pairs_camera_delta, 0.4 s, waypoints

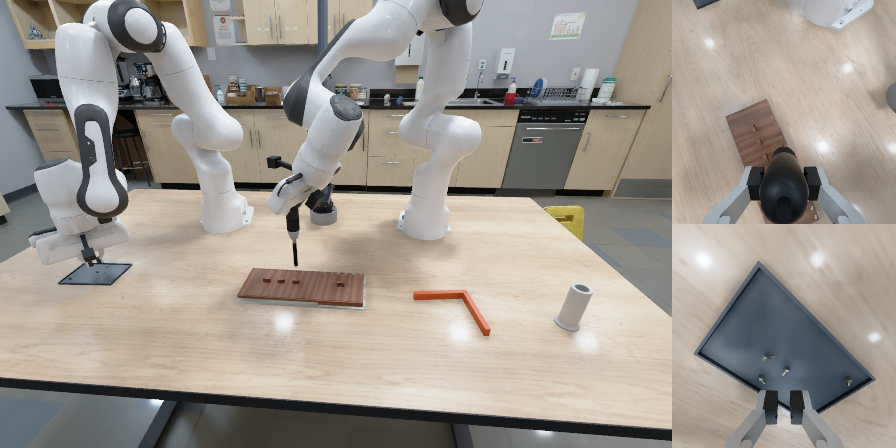R -684 104 890, 1 89 46, -77 31 -57, 10. L -107 -43 772, -45 63 63, 50 -40 77, 33. Camera 532, -1 -89 -46

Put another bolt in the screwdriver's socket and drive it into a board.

R: position x=+1 y=+17 z=+9 rotation rx=+0.0 ry=+2.1 rz=+1.1 | L: position x=+0 y=+12 z=+5 grip=-32
